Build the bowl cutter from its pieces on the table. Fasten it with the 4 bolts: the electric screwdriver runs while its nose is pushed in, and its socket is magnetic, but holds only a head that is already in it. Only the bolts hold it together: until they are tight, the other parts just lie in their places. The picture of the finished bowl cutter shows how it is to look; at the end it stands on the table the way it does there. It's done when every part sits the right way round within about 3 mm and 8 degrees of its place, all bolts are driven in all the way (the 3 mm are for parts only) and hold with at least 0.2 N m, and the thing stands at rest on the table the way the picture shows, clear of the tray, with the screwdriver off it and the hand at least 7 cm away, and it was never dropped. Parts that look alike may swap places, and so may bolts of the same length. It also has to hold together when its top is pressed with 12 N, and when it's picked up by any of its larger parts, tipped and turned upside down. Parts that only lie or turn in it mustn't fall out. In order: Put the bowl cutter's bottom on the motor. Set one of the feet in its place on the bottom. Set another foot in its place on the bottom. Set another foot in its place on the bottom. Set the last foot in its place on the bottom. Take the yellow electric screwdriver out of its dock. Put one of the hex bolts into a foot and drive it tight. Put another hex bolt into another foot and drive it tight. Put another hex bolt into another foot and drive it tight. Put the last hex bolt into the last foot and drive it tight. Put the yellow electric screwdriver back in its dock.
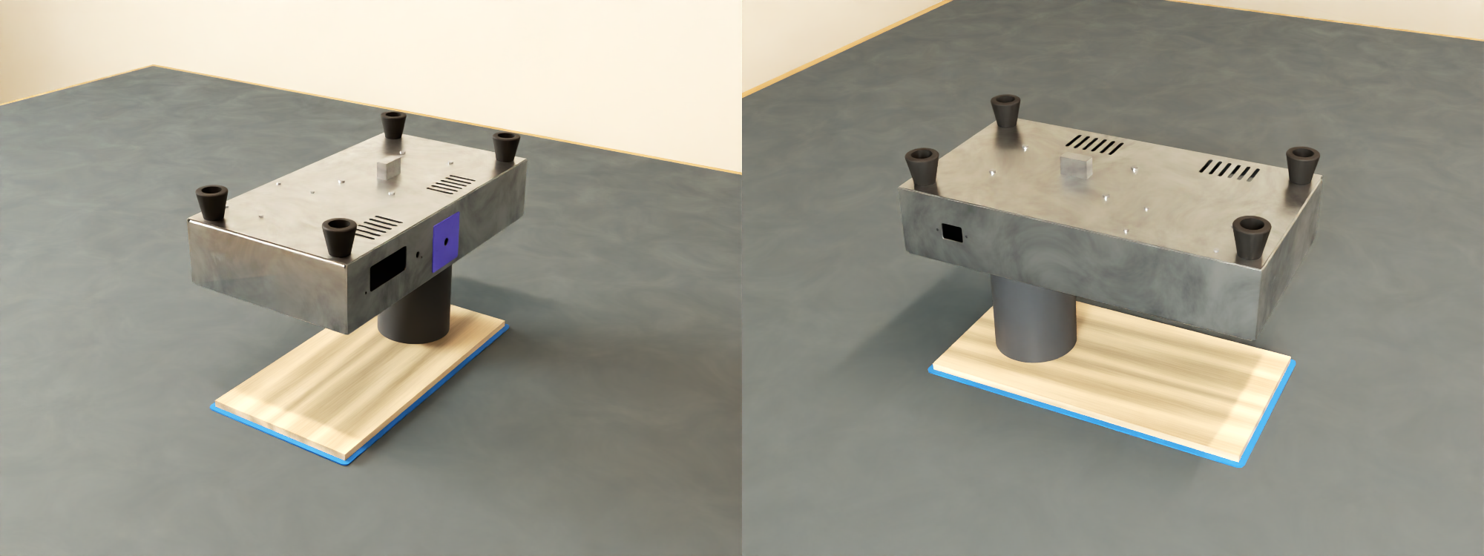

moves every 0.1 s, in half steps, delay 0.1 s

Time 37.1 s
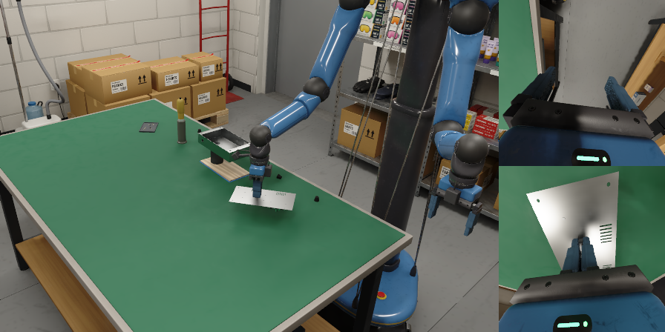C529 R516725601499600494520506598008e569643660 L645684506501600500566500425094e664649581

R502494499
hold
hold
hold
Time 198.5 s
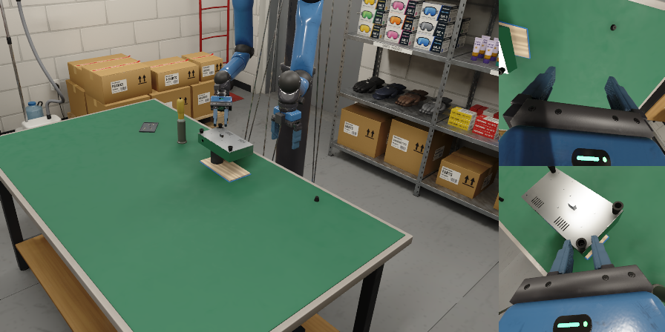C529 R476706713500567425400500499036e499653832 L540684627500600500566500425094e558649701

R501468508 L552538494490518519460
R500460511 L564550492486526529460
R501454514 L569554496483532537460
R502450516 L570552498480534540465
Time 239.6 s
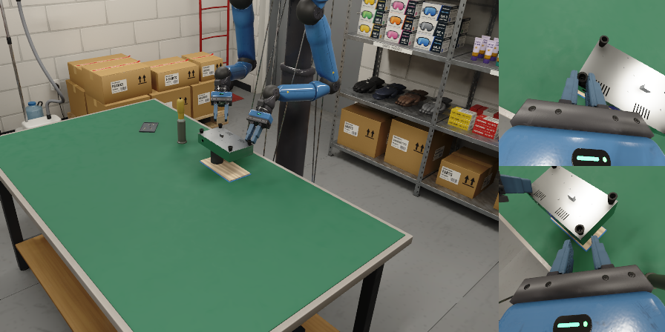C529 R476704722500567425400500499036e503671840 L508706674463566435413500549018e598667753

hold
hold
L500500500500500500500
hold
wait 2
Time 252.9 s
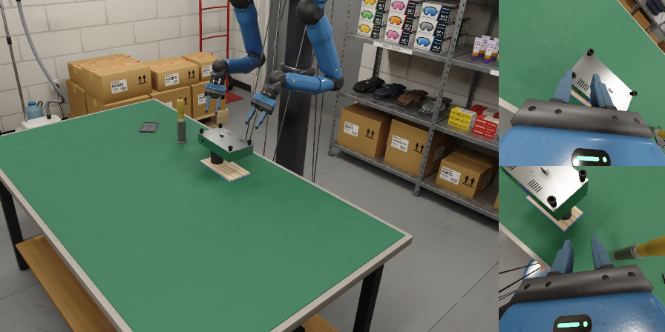C529 R462702743485573433402481502036e517666847 L509688680453565440412471537035e603664756

R419504571525502529500 L436476551537496528524
R412502565527498530500 L426490553542498524500
R406502561529494529500 L422498553545498521500
R405504558530490527500 L420500553547496520500
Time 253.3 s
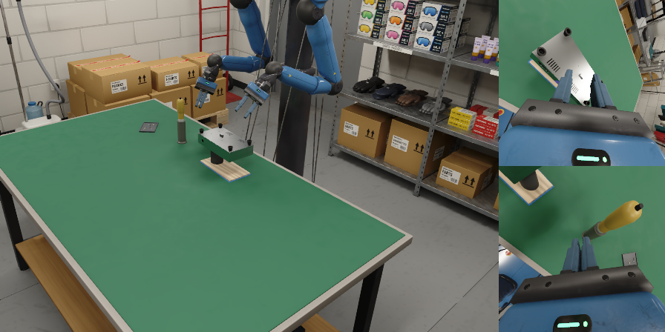C529 R444703759468578446408460497007e526666839 L496682692441568456420444521035e599668749

R404504556534486525500 L420500553550496517500
R408504554535482523500 L424500552550496512500
R408502554536480520500 L424500552551496508500
R408502554535478518500 L424500552551496503500
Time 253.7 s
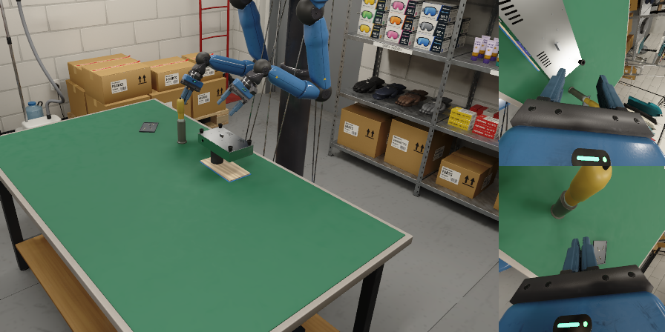C529 R424704771458582461419447476007e520671825 L478682703433571480428431495059e586673741

R408502554536476514500 L426498553549498498500
R409502552536474509500 L426496553547498494500
R409504547535474507500 L424496552548500490500
R407508542535472501500 L426498553544502487500
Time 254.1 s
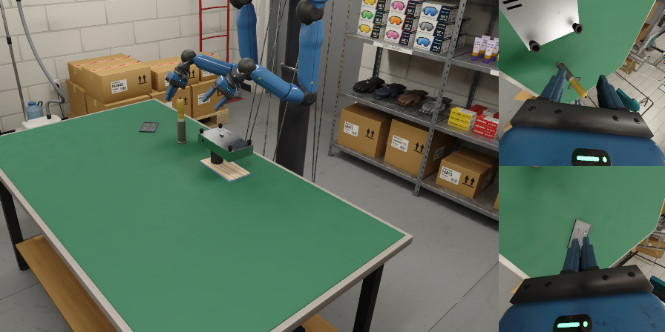C529 R403704783454586475432449447007e505675816 L461682715433574505429438467059e568675734

R407514537533470496500 L429498554540502482500
R410522529530470490500 L431498553539502478500
R417534518527470483500 L435498552535502475500
R423548507524468473500 L440502550531504475500
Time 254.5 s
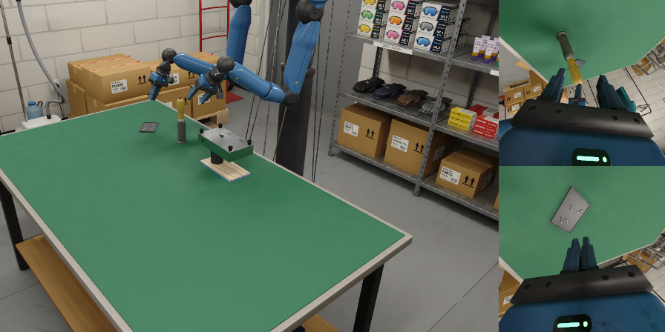C529 R383708790461591487446466423007e482675811 L445682727443576530422461451059e547673728

R435554500520470468500 L448508547525504475500
R454554497514476466500 L458514540520504475500
R474548500511482468500 L473518535516504476500
R491538499509486473500 L486520525512504480500
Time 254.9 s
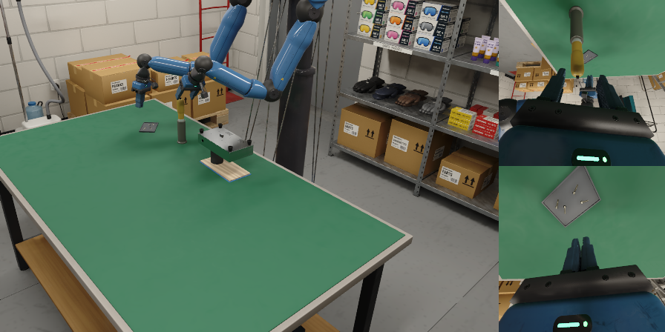C529 R368720791485599496461490408007e456667807 L433684737460578548415488448059e529668725

R500524500505492481500 L496516517506502487500
hold
R503500501
hold
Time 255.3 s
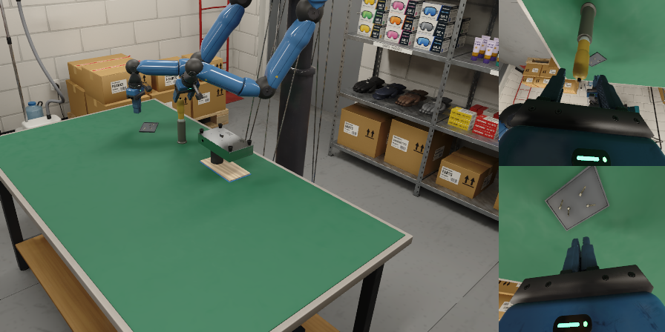C529 R366726791500600500467500406007e445661805 L431687741469579553414500449059e524665725

R502500499
hold
hold
hold
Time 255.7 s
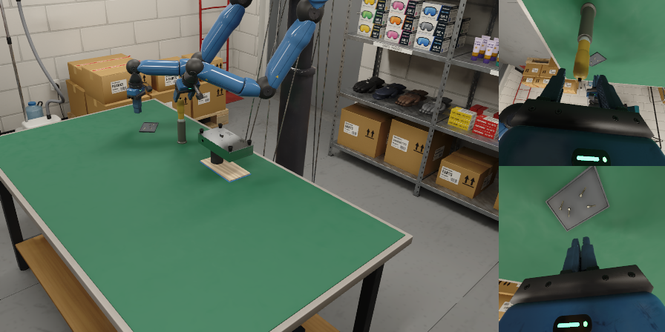C529 R367726791500600500466500406007e446661805 L431687741469579553414500449059e524665725

hold
hold
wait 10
L501502502
L499512507
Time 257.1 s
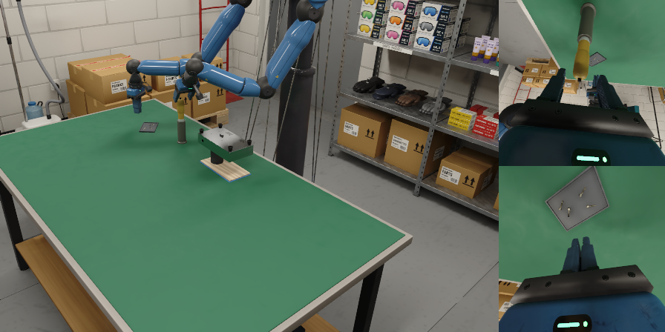C529 R367726791500600500466500406007e446661805 L431687741468579552414499449059e524665725

L496524512
L493536516502500499500
L492544518
L489544522
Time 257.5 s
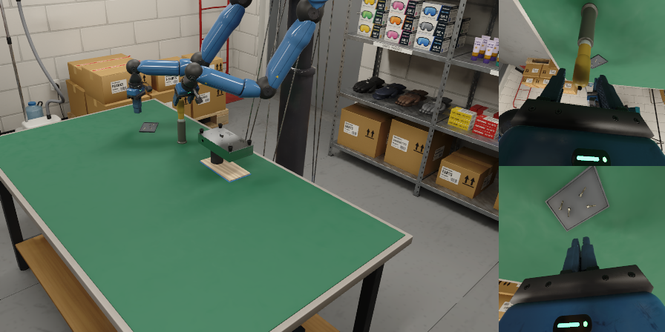C529 R367726791500600500466500406007e446661805 L430693744469579553414500449059e524665726

L488540524
L489534522
L491528516
L494520511
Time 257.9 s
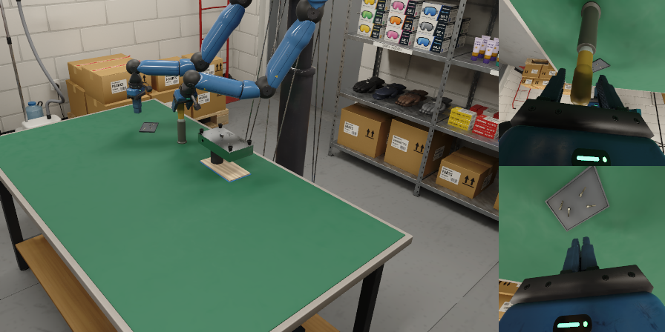C529 R367726791500600500466500406007e446661805 L427702749469579553414500449059e524665728

L495512509
hold
hold
L502500499500500500460
L502500499500500500460
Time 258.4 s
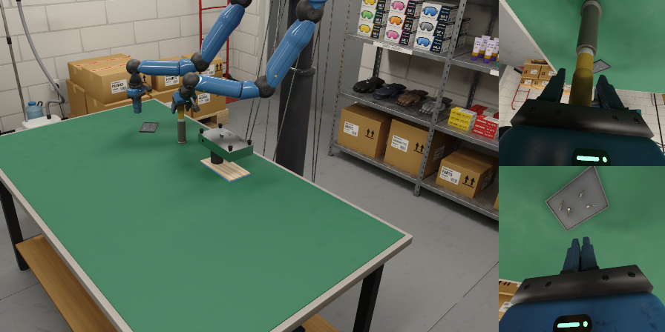C529 R367726791500600500466500406007e446661805 L426705750469579553414500449059e524665728

L500500500500500500460
L500498500500500500460
L500498500500500500460
hold
